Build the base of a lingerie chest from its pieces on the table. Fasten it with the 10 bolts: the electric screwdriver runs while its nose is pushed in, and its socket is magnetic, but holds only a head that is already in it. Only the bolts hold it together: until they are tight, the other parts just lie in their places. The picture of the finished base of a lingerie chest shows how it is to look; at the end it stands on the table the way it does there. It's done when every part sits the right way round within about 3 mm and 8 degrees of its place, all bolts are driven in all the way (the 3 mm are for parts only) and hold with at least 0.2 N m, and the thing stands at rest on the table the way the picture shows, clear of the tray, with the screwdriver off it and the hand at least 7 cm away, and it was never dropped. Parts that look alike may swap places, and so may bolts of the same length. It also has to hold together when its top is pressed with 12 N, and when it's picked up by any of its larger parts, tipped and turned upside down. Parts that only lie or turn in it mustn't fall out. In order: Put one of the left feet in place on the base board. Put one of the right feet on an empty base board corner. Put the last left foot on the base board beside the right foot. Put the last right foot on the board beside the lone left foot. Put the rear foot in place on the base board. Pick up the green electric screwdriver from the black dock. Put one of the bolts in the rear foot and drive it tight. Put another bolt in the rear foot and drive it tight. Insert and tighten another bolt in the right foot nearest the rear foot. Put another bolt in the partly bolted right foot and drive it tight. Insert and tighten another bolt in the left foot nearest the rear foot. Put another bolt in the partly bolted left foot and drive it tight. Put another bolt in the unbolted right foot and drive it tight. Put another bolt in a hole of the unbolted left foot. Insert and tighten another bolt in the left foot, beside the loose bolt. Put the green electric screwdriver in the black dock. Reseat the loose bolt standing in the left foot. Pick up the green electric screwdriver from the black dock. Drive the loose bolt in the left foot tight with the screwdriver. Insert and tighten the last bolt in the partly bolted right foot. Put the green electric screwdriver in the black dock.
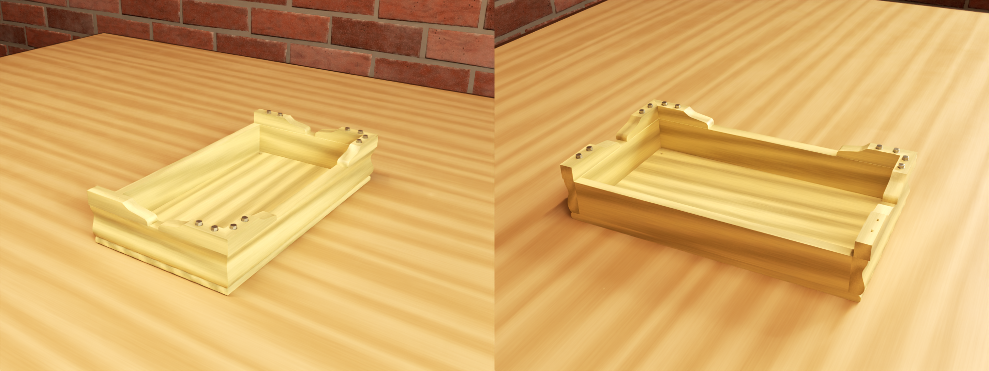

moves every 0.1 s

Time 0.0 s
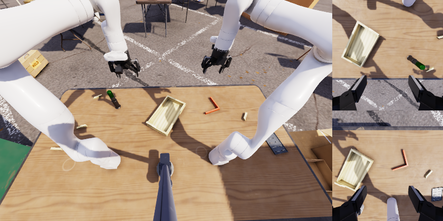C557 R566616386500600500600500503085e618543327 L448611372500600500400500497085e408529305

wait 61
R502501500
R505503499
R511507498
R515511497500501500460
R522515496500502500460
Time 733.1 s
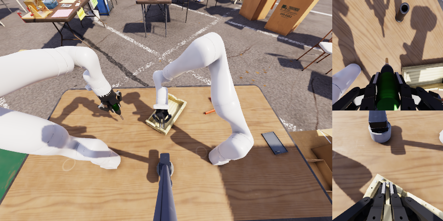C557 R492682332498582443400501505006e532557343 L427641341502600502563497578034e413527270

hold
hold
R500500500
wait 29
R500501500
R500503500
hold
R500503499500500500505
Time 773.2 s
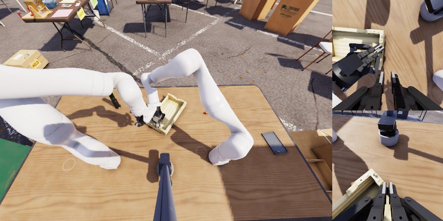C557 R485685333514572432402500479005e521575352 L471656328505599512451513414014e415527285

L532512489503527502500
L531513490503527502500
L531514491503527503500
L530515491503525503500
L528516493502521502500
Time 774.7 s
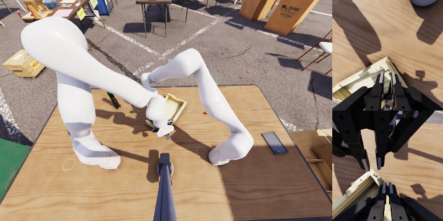C557 R485685333514572432402500479005e521575352 L494677324506599515410512458014e442535312

hold
L499501500
hold
hold
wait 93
L500501501
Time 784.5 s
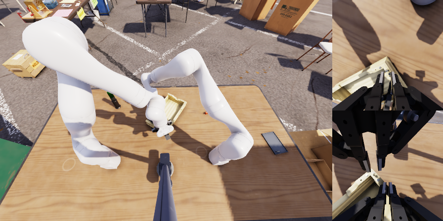C557 R485685333514572432402500479005e521575352 L494677325507599515410512458014e442535312

L501502501
L501504501
L502506500
L501507500
L501507500
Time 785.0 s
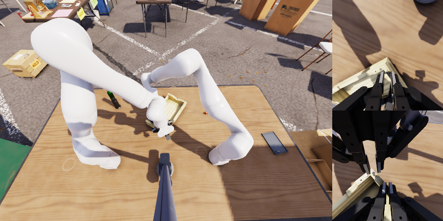C557 R485685333514572432402500479005e521575352 L495680325506599515410512458014e444536313

L501507500
L501506501
L501505501
L501503500
L501503500
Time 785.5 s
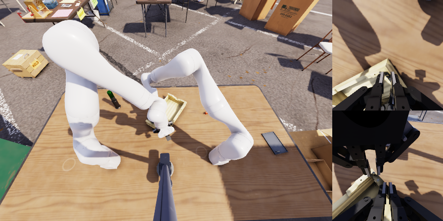C557 R485685333514572432402500479005e521575352 L495683325506599515410512458014e447537314

hold
L501502500
hold
hold
hold
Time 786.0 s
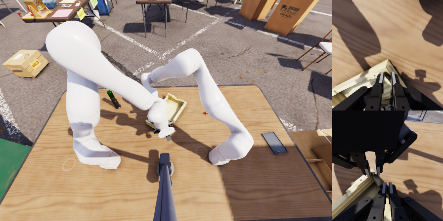C557 R485685333514572432402500479005e521575352 L495683325506599515410512458014e448538314

L500499501500500500486
hold
L500500500
L500500500
hold
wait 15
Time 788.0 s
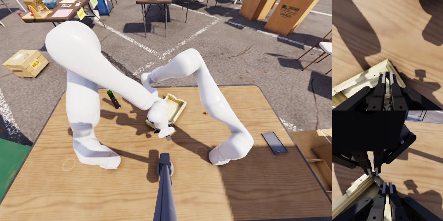C557 R485685333514572432402500479005e521575352 L495683325506599515410512458006e448538314

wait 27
L500499500
hold
L500498500
L500497499
hold
L500496499
L500495499
L500494499
L500494499
L500494498
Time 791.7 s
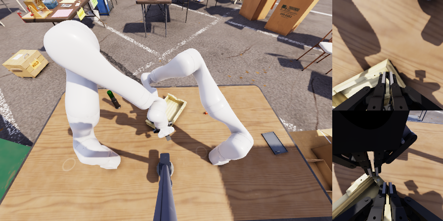C557 R485685333514572432402500479005e521575352 L495683325506599514410512458006e447538315

L500493498
L501493498
L501493498
hold
hold
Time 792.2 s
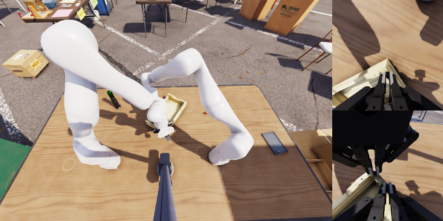C557 R485685333514572432402500479005e521575352 L495682325506599515410512458006e447537314

L502494499
hold
hold
L502494499
hold
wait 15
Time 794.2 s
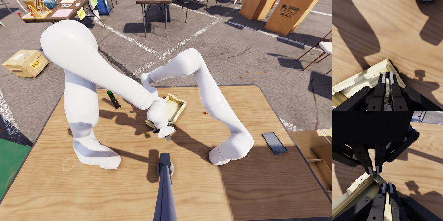C557 R485684333514572432402499479005e521575352 L495682325506599515410512458006e447537314

hold
hold
hold
hold
hold
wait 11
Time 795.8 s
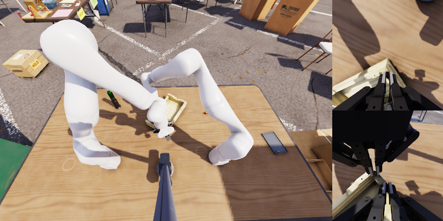C557 R485684333514572432402499479005e521575352 L495682325506599515410512458006e447537314

hold
hold
hold
hold
hold
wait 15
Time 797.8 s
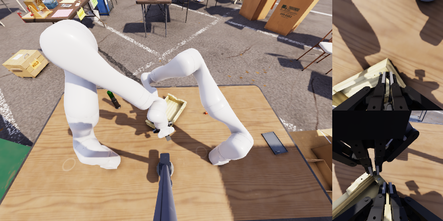C557 R485684333514572432402500479005e521575352 L495682325506599515410512458006e447537314

hold
hold
hold
hold
hold
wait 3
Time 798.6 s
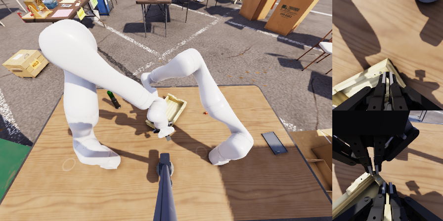C557 R485685333514572432402500479005e521575352 L495682325506599515410512458005e446537314

hold
hold
hold
L497504500
R500500500 L501499500500500500500
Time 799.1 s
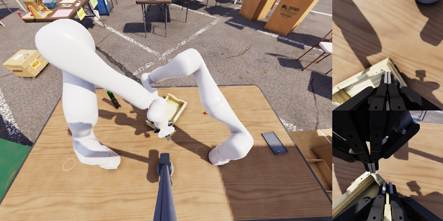C557 R485685333514572432402500479005e521575352 L495680325507599515410513458000e446536313

hold
hold
hold
hold
hold
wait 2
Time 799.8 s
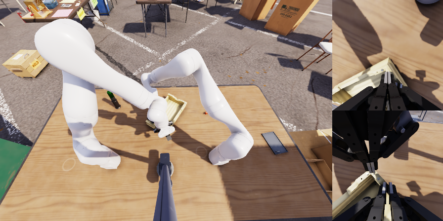C557 R485685333514572432402500479005e521575352 L496680325507599515410513458000e445536313

hold
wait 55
L500500500500500500514
hold
hold
hold
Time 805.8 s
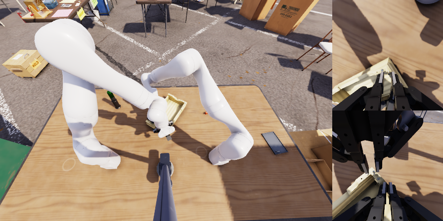C557 R485685333514572432402500479005e521575352 L496680325507599515410513458015e445536313

L499501500
R500500499 L498503499
R500500498 L497505498
L498504499
R500501498 L500503501
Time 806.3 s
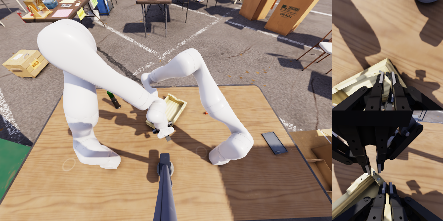C557 R485685333514572432402500479005e521575352 L495682324507599515410513458014e446537313

L501503501
R500502498 L501504500
R500503498 L500503500
R500504498 L500503501
hold
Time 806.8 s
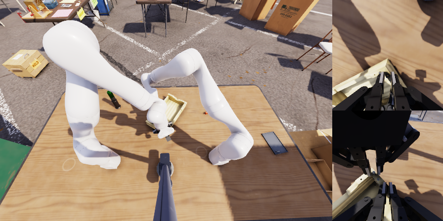C557 R485685333514572432402500479005e521575352 L495683325507599515410513458014e448537314

R501505498 L500502501
hold
hold
hold
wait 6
L500500500500500500486
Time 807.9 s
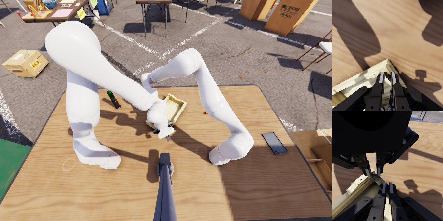C557 R485685333514572432402500479005e521575352 L495684325507599515410513458014e448538314

hold
R500505498
hold
hold
hold
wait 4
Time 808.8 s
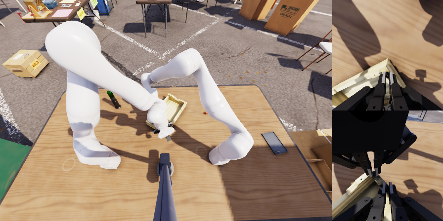C557 R485685333514572432402500479006e520575352 L495684325507599515410513458006e448538314

hold
hold
hold
hold
hold
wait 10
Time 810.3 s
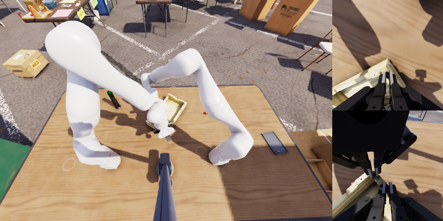C557 R485685333514572432402500479006e521575352 L495684325507599515410513458006e448538314

hold
hold
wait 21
L500500501
hold
L501500502
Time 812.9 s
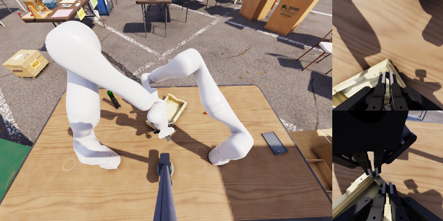C557 R485685333514572432402500479006e520575352 L495684325507599515410513458006e448538314

hold
L501499503
hold
L502499504500500500500
hold
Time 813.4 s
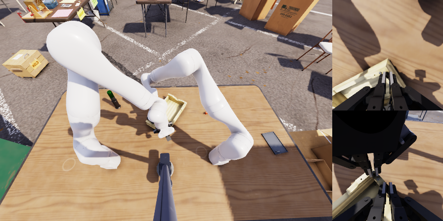C557 R485685333514572432402500479006e521575352 L495684325506599514410511458006e448538315

hold
hold
hold
hold
hold
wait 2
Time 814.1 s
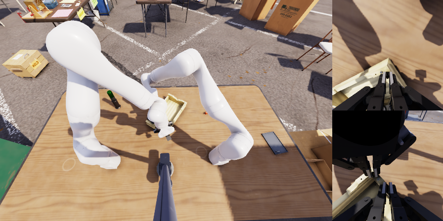C557 R485685333514572432402500479006e520575352 L496683326507599515410512458006e448538315

L501500502
hold
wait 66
L500500501
hold
L500500500
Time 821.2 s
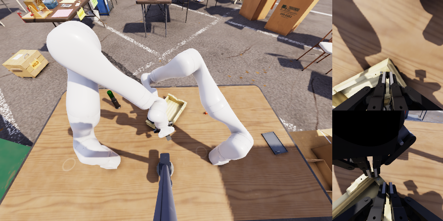C557 R485685333514572432402500479006e521575352 L496683326507599515410512458005e448538315

L500499500
hold
L499499499
L499499499
L499499499
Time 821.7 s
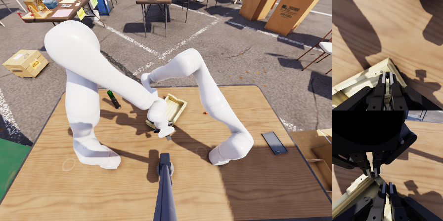C557 R485685333514572432402500479006e521575352 L496683326507599515410513458005e448538315

L499499499
hold
L500499499
hold
hold
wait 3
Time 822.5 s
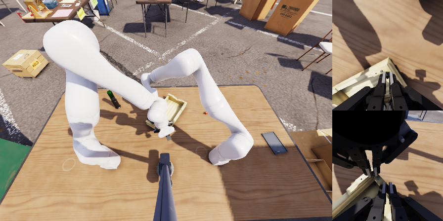C557 R485685333514572432402500479006e521575352 L495683326507599515410512458005e447537314

hold
hold
hold
hold
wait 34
L500501499
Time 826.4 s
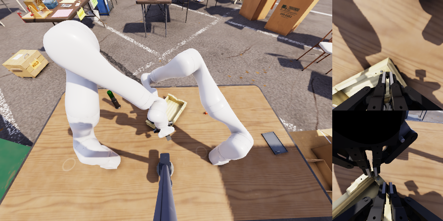C557 R485685333514572432402500479005e521575352 L495683326506599515410512458005e447537314

L500502499
hold
L500502499
hold
L500502499
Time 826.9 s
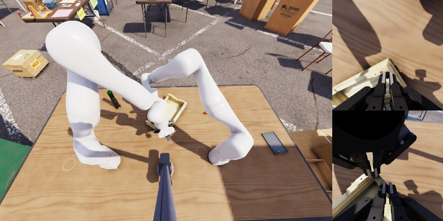C557 R485685333514572432402500479005e521575352 L495683325506599515410512458005e448538314

L500501500499500500514
L500501500499500500508
hold
hold
R501506499
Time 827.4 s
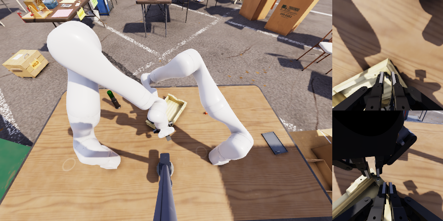C557 R485685333514572432402500479005e520575352 L495684325506599514410512458014e448538315

hold
hold
hold
hold
hold
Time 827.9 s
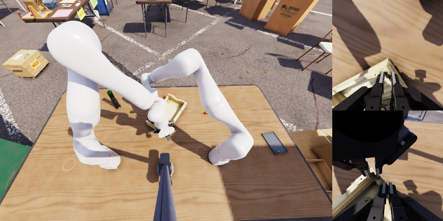C557 R485685333514572432402500479005e521575352 L495684325506599514410512458014e448538315

hold
hold
hold
hold
hold
hold
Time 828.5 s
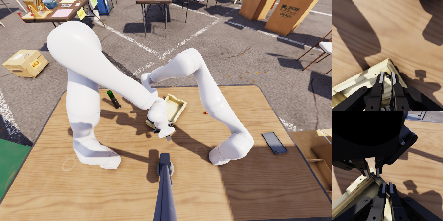C557 R485685333514572432402500479005e521575352 L495684325506599514410512458014e448538315

hold
hold
hold
hold
hold
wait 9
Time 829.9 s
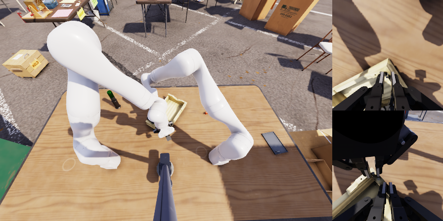C557 R485685333514572432402500479005e521575352 L495684325506599514410512458014e448538315

hold
hold
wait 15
L500499499
L500497499
L500494499
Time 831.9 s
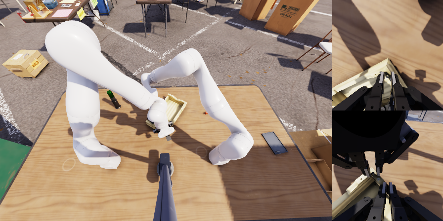C557 R485685333514572432402500479005e521575352 L495683325506599514410512458014e448538315

L501492500
R501504498 L501490499
L500489499
L501490498
L503491496
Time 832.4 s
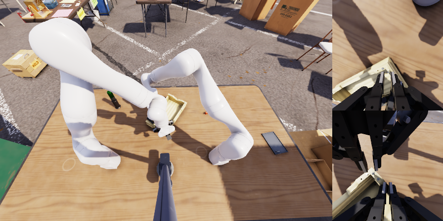C557 R485685333514572432402500479005e521575352 L496678324507599515410512458014e443536313

L502489494
L501485490500500500540
L492481489500499500540
L480480490499497500540
L465482493499494500527
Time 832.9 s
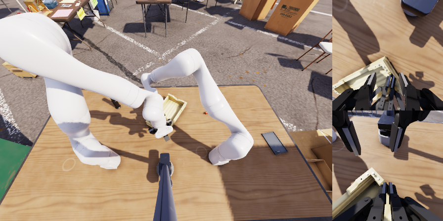C557 R485685333514572432402500479005e521575352 L491669320507599514411513456055e435532307

L454485497498491500500
L450488502497489500500
L453490507497489499500
L455491511497489499500
L458490515497489500500
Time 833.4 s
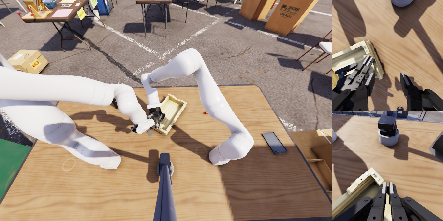C557 R485685333514572432402500479005e521575352 L467662322506599512421512439055e415527287

L460489518497489500500
L458488522497488500500
L456488525497488501500
L456487527498487501500
L456487528498487501500
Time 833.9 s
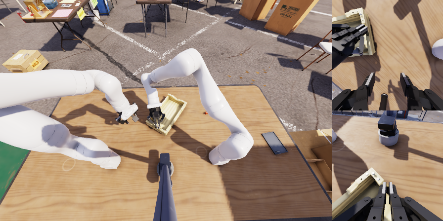C557 R485685333514572432402500479005e521575352 L445656334504600508436509423055e412527274

L456487529498487500500
L456487529497487501500
L457487530497487501500
L458487531498487501500
L459488533498487501500
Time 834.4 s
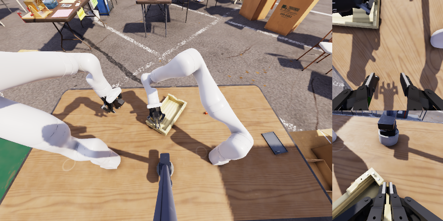C557 R485685333514572432402500479005e521575352 L423649350503600505456506410055e413527279

L461488535498487502500
L463488537497487502500
L466489539498487501500
L471489544498488501500
L476490546498488501500
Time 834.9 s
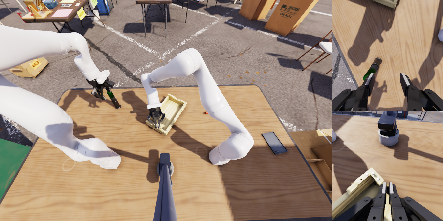C557 R485685333514572432402500479005e521575352 L405642371501600501477502403055e411528297

L482493544498491501500
L486497539499494501500
L490503531500497501500
L493508522
L497510511
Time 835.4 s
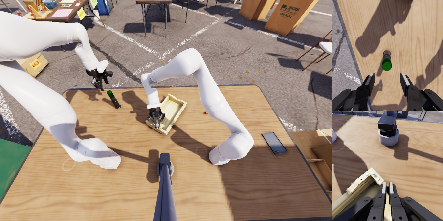C557 R485685333514572432402500479005e521575352 L399643387500600500485500401055e408532314

L499509504
L500506501
L501504500
hold
hold
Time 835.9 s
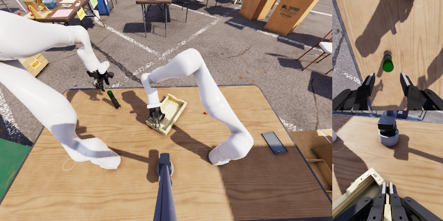C557 R485685333514572432402500479005e521575352 L399645387500600500485500401055e407533316

hold
hold
hold
hold
hold
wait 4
